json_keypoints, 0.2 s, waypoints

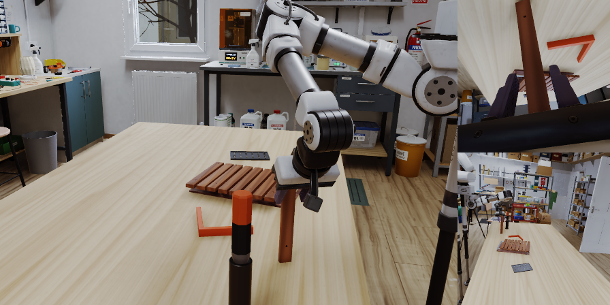R 532 139 157, 23 -59 -77, 93 37 0, 42. Base. Camera 533 957 494, 15 -94 -29, -99 -16 1
{"arm": {"points": [503.8, 210.4, 249.8, 502.6, 127.9, 157.3, 560.6, 150.7, 157.2]}, "base": [0.0, 0.0, 0.000]}

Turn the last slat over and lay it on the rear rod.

{"arm": {"points": [506.4, 204.0, 256.2, 502.8, 127.3, 158.9, 560.8, 150.1, 158.7]}, "base": [0.0, 0.1, 0.000]}
